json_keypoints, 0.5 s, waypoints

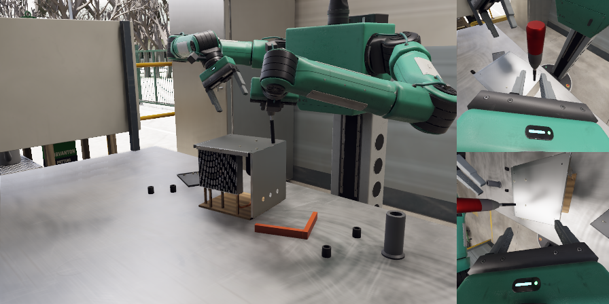R 509 -64 297, 1 58 -81, 37 -76 -54, 90. L 556 143 299, -60 -65 -47, -70 71 -9, 30. Camera 1343 865 438, -64 -73 -24, -75 67 -3
{"right": {"points": [507.6, -133.6, 394.4, 488.9, -21.9, 326.5, 529.4, -105.4, 267.2]}, "left": {"points": [627.4, 221.1, 355.4, 538.0, 160.7, 297.0, 573.1, 125.1, 301.7]}}

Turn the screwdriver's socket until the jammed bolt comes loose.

{"right": {"points": [507.9, -133.6, 394.2, 489.1, -21.9, 326.4, 529.6, -105.4, 267.1]}, "left": {"points": [612.2, 192.6, 293.9, 514.7, 143.5, 238.1, 548.4, 106.4, 234.5]}}
